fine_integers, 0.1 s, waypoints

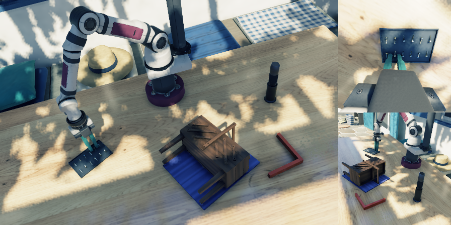R 196 -342 16, 6 3 -100, 41 -91 0, 13. Camera 971 -83 947, -67 5 -74, 24 96 -14
19644,-34165,1582,-30541,-6626,-1061,1349

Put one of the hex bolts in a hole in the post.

19639,-34099,1502,-30522,-6748,-1074,49
